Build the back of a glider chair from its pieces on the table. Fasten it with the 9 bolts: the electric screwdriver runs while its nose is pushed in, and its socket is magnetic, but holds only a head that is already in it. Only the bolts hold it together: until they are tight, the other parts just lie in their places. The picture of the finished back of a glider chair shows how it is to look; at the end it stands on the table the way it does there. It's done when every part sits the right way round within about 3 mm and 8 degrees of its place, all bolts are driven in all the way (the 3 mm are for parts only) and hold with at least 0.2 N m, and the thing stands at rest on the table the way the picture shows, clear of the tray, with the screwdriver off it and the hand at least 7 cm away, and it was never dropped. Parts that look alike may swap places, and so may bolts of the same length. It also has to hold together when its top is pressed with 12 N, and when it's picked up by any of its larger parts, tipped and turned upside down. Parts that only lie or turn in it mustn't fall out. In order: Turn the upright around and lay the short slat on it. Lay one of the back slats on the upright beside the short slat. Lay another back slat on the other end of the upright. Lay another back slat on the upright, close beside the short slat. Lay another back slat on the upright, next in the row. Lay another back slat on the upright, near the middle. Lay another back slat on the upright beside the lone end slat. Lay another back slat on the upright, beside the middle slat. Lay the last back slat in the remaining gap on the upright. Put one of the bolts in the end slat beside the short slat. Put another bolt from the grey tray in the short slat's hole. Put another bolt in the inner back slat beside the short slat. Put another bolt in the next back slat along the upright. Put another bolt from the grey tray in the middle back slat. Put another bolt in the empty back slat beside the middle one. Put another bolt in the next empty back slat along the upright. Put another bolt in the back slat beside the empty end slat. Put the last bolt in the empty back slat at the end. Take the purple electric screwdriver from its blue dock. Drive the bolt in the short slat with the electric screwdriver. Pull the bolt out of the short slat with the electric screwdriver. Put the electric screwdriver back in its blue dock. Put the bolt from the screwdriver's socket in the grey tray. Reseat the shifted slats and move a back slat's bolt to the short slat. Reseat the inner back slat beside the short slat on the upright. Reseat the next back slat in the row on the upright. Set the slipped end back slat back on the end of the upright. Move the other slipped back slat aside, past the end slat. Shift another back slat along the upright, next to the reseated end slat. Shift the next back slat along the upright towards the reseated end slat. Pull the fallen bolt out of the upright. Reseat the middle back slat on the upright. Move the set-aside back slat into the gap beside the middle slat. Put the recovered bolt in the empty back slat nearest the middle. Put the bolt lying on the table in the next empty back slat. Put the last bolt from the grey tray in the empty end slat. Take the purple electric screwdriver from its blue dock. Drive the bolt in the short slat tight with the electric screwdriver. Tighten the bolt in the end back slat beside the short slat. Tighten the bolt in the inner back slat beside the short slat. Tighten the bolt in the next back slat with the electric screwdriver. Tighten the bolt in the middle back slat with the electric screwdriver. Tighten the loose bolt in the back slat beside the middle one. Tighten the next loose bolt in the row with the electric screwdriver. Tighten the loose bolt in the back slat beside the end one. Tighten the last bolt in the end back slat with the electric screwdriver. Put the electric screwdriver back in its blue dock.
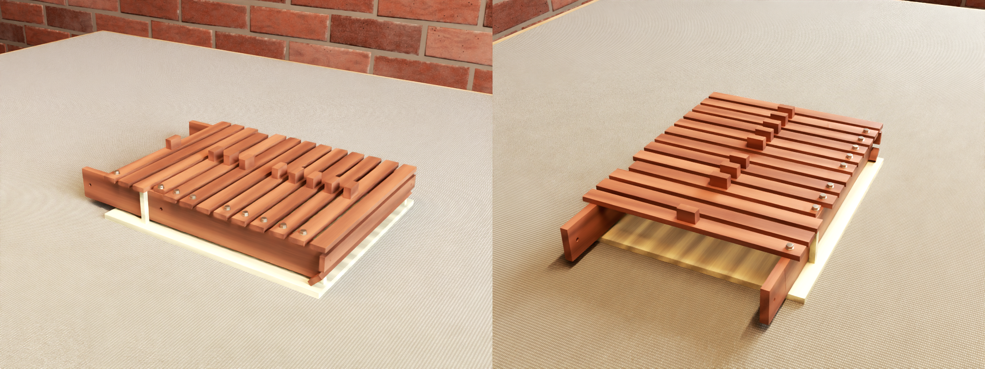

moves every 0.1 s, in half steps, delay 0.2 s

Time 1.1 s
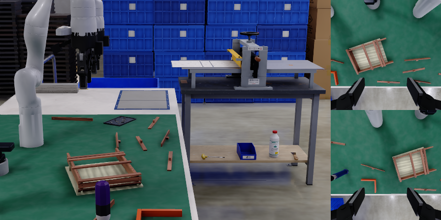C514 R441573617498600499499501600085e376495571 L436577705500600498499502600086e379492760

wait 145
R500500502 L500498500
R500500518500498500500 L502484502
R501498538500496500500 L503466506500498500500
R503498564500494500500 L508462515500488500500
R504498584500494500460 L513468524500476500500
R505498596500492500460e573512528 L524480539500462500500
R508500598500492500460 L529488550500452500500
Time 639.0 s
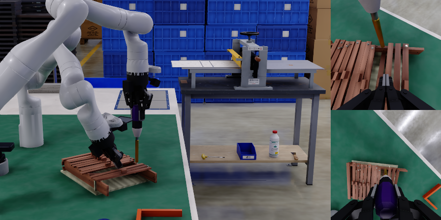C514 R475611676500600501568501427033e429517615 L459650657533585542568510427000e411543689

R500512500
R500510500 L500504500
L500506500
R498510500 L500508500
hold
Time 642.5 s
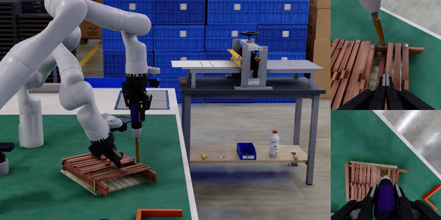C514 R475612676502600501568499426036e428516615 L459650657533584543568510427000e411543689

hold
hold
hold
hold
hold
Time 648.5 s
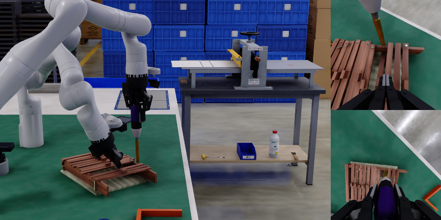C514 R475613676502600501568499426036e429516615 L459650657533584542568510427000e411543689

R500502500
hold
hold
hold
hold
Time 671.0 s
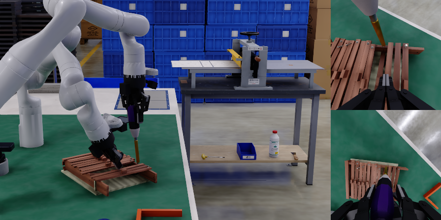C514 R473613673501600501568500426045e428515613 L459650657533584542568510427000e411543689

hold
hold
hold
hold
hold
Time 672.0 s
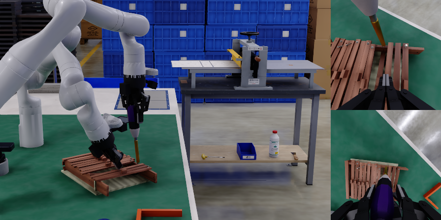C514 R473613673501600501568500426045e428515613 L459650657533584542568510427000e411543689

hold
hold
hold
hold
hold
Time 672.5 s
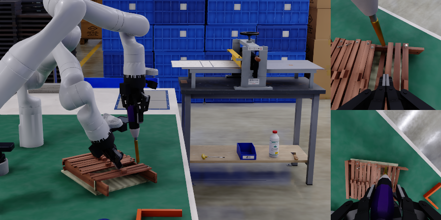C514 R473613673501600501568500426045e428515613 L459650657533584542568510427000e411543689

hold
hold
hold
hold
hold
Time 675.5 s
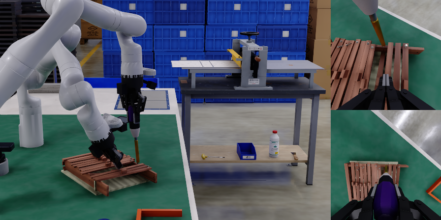C514 R471613673502600499561498420034e426514614 L459650657533584542568510427000e411543689

hold
hold
hold
hold
hold
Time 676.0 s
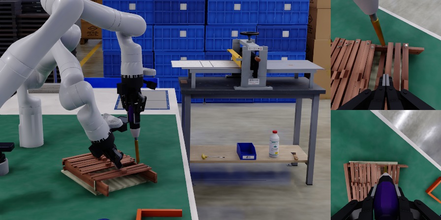C514 R472613673503600499560497420034e426514614 L459650657533584542568510427000e411543689

hold
hold
hold
hold
hold
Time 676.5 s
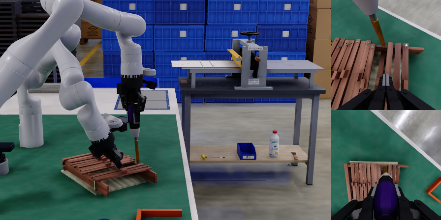C514 R471613674503600499561497420034e426514614 L459650657533584542568510427000e411543689

hold
R500500500
hold
hold
hold
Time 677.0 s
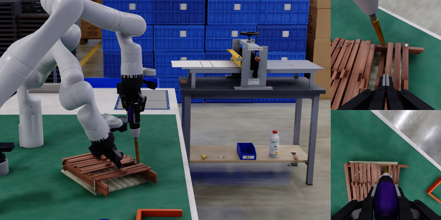C514 R472613673503600499561498420034e426514614 L459650657533584542568510427000e411543689

hold
hold
hold
hold
hold
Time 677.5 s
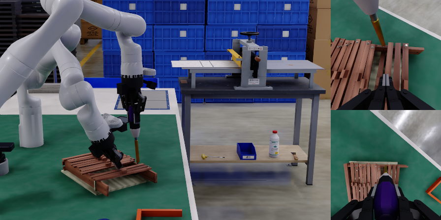C514 R472613673503600499561497420033e426514614 L459650657533584542568510427000e411543689

hold
hold
R498498500
hold
hold
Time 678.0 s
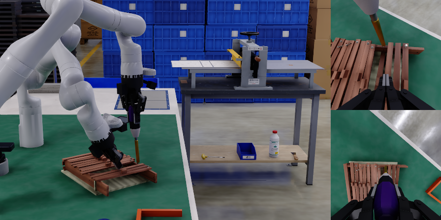C514 R472613673503600499561497420034e426514614 L459650657533584542568510427000e411543689

hold
hold
hold
hold
hold
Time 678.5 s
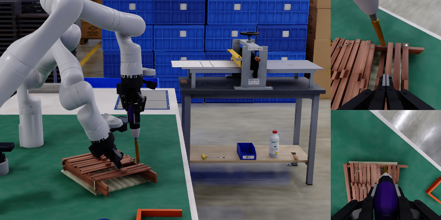C514 R472613673504600499561497421034e426514614 L459650657533584542568510427000e411543689

hold
hold
hold
hold
hold
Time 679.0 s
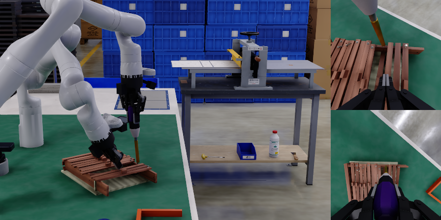C514 R471613674503600499561498421034e426514614 L459650657533584542568510427000e411543689

hold
hold
hold
hold
R500498500501500504500
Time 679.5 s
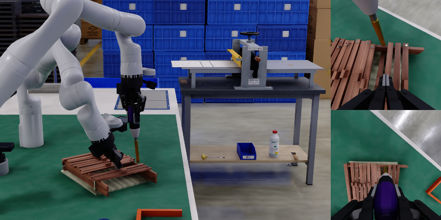C514 R472613673503600499561497420033e426514614 L459650657533584542568510427000e411543689

hold
hold
hold
hold
hold
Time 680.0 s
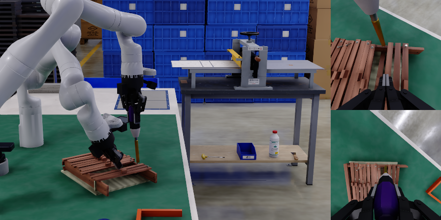C514 R472613673503600499560498420033e426514614 L459650657533584542568510427000e411543689

hold
hold
R498498500
hold
hold
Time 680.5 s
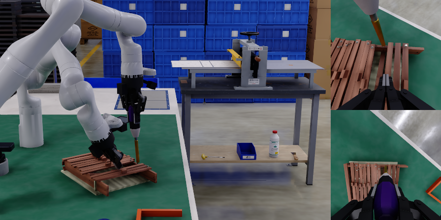C514 R472613673503600499561497420034e426514614 L459650657533584542568510427000e411543689

hold
hold
hold
hold
hold
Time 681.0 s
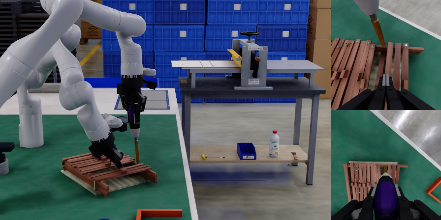C514 R472613673503600499560497420034e426514614 L459650657533584542568510427000e411543689

hold
R498498500501496504500
R498498498501490504500
R498500498500486502500
R498500498501486504500
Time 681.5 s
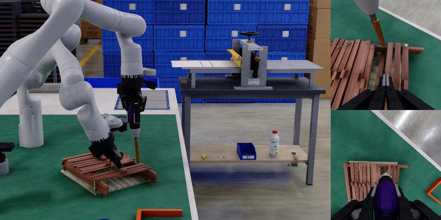C514 R472613673503600499561497421034e426514614 L459650657533584542568510427000e411543689

R500500498501484504500
R500500498501482504500
R500500498500482502500
R500500498500482502500
R502500498500482502500
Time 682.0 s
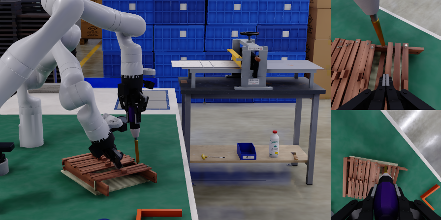C514 R472613673503600500573497432034e427514613 L459650657533584542568510427000e411543689

R502500498501482504500
R500500498500484502500
R500500498500488502500
hold
hold
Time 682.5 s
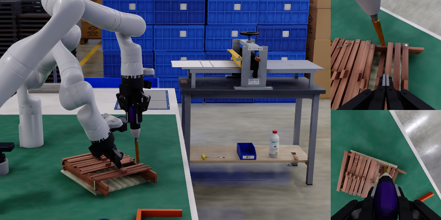C514 R472613672503600500583497444034e427514611 L459650657533584542568510427000e411543689

hold
hold
hold
hold
hold
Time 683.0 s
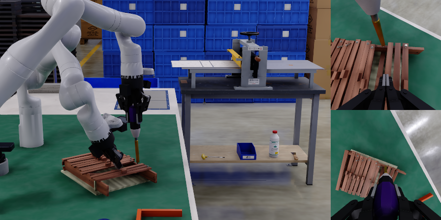C514 R472613672503600501584497446033e427514611 L459650657533584542568510427000e411543689

hold
hold
hold
hold
hold
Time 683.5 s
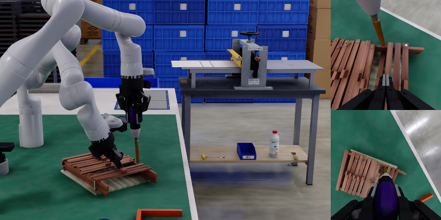C514 R472614672504600501584497446034e427514611 L459650657533584542568510427000e411543689

R498498500
hold
hold
hold
hold
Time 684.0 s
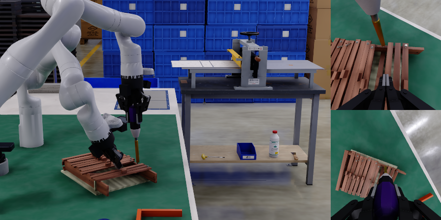C514 R472614672504600501584497445034e427514611 L459650657533584542568510427000e411543689

hold
hold
hold
hold
R500498500499500504500
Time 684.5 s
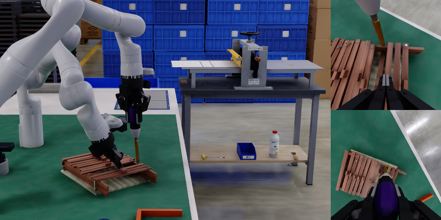C514 R472614672504600501584497445034e427514611 L459650657533584542568510427000e411543689

hold
R498500500
hold
hold
hold
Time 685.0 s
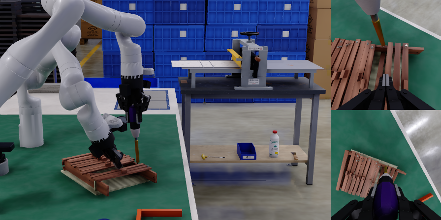C514 R472613672503600501584498446033e427514611 L459650657533584542568510427000e411543689

hold
R500500498
hold
hold
hold
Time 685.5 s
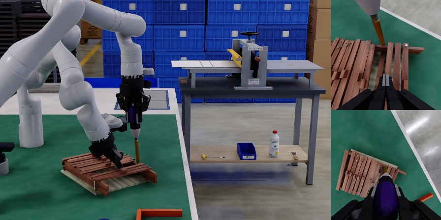C514 R472613672503600500584498446034e427515611 L459650657533584542568510427000e411543689

hold
hold
hold
hold
hold
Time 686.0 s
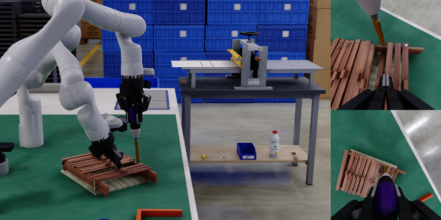C514 R472613672503600500584498446034e427515611 L459650657533584542568510427000e411543689

hold
hold
hold
hold
hold
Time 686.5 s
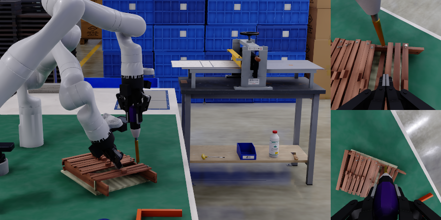C514 R472613672503600500584498446034e428515611 L459650657533584542568510427000e411543689

hold
hold
hold
hold
hold
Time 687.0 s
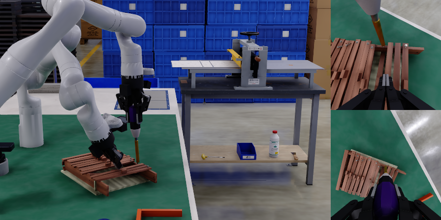C514 R472614672503600501584498446034e427514611 L459650657533584542568510427000e411543689

hold
hold
hold
hold
hold
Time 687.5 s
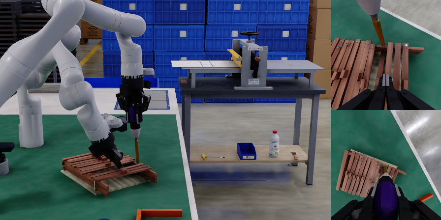C514 R472614672503600501584498446034e427515611 L459650657533584542568510427000e411543689

hold
hold
hold
hold
hold
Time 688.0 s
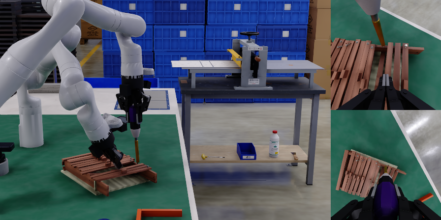C514 R472614672503600501584498446033e427514611 L459650657533584542568510427000e411543689

hold
hold
hold
hold
hold
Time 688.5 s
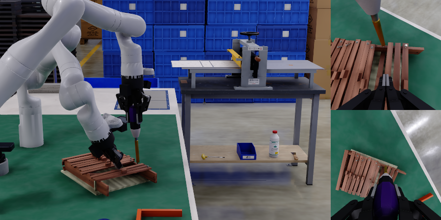C514 R472614672503600500584498446033e427515611 L459650657533584542568510427000e411543689

L500518502
L498520502
L500522502
hold
hold
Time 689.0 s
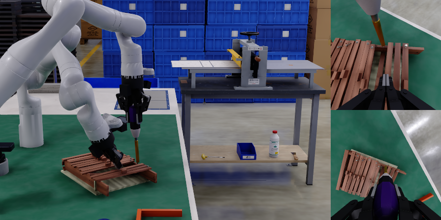C514 R472614672503600501584498446034e427515611 L459650657533584542568510427000e411543689

hold
hold
hold
hold
hold
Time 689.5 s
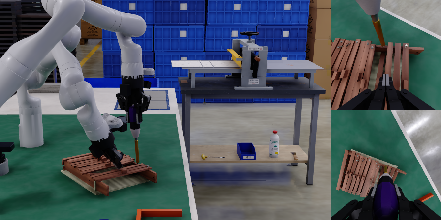C514 R472613672503600501584498446034e428515611 L459650657533584542568510427000e411543689

hold
hold
hold
hold
hold
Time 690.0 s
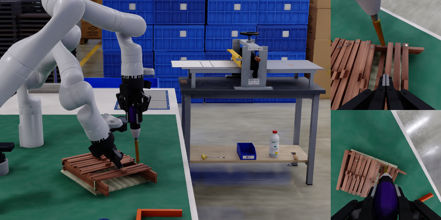C514 R472613672503600501584498446033e428515611 L459650657533584542568510427000e411543689

hold
hold
hold
hold
hold
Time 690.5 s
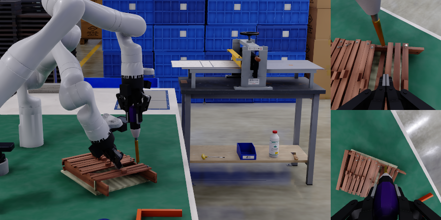C514 R472613672503600500584498446034e428515611 L459650657533584542568510427000e411543689

R500498502498500502500
R502496502499500504500
R504496501497500506500
R504496501497500506500
R505496503497500506500
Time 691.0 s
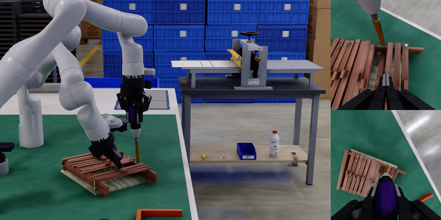C514 R473613672502600500584498446034e428515612 L459650657533584542568510427000e411543689

R506496503497500506500
hold
hold
hold
hold
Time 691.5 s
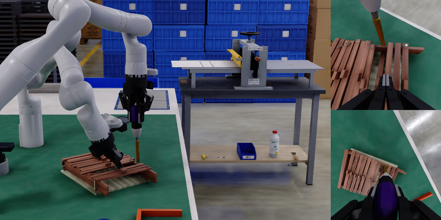C514 R474613673499600497584500446034e431518615 L459650657533584542568510427000e411543689

hold
hold
R500496500
hold
hold
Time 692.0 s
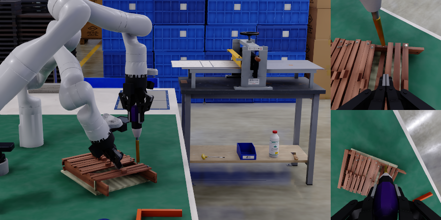C514 R474613673499600497584500446034e431518614 L459650657533584542568510427000e411543689

hold
R502496500501500504500
hold
R500496500
hold
